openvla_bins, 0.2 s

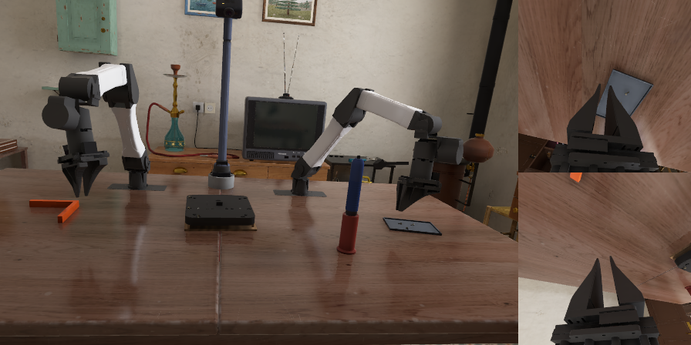R -437 48 887, 14 99 3, 66 -12 74, 18. L 407 100 1043, -13 99 7, -3 -8 100, 14. Camera 386, 7 -97 -23

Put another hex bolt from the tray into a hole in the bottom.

128 128 128 128 128 128 62 158 134 148 136 96 129 58
